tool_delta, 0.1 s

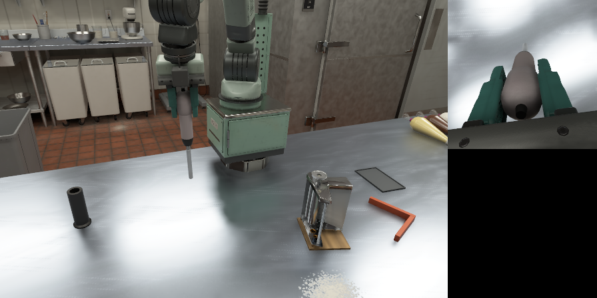R -86 225 655, 2 98 18, 100 -3 8, 35. Camera 579, 1 44 90, 100 -1 0

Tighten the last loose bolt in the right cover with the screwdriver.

R498549495498500513466
